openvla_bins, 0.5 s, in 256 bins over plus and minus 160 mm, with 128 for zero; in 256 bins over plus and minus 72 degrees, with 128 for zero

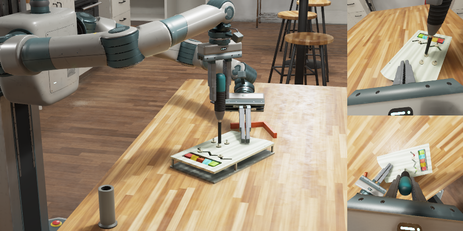R 141 -61 1784, 2 95 32, -91 15 -39, 35. L 231 73 1860, -5 83 -56, -100 -1 7, 4. Base. Camera 720, -1 -95 -32

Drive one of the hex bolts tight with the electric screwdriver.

128 124 127 128 128 128 0 128 128 128 128 128 128 14 128 128 128
